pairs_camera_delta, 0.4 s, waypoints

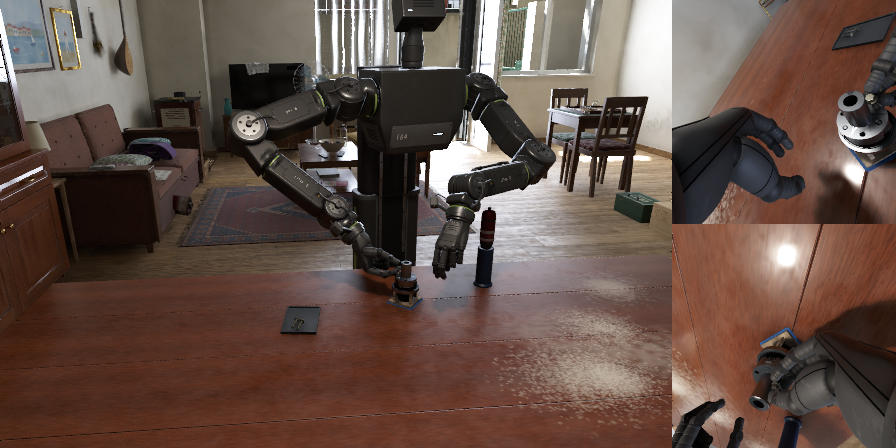R 141 100 1203, 91 19 -38, -6 94 34, 7, tips 12 30 105, 20 49 105, 5 49 105, -8 34 55, -18 33 49. L 247 106 1147, 2 94 33, 51 -29 81, 30, tips 12 -18 104, 20 -61 105, 5 -61 105, -8 -34 55, -18 -33 50. Base. Camera 582, -1 -94 -33

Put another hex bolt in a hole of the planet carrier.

R: position x=-20 y=-5 z=+7 grip=+1 thumb thumb_x=+0 thumb_y=+0 thumb_z=+0 index index_x=+0 index_y=+1 index_z=+0 middle middle_x=+0 middle_y=+0 middle_z=+0 ring ring_x=+0 ring_y=+0 ring_z=+0 little little_x=+0 little_y=+0 little_z=+1 | L: position x=+0 y=+0 z=+0 grip=-1 thumb thumb_x=+0 thumb_y=+0 thumb_z=+0 index index_x=+0 index_y=+0 index_z=+0 middle middle_x=+0 middle_y=+1 middle_z=-1 ring ring_x=+0 ring_y=+0 ring_z=+0 little little_x=+0 little_y=+0 little_z=+0 | base forward=+0 left=+0 turn_left=+0.0
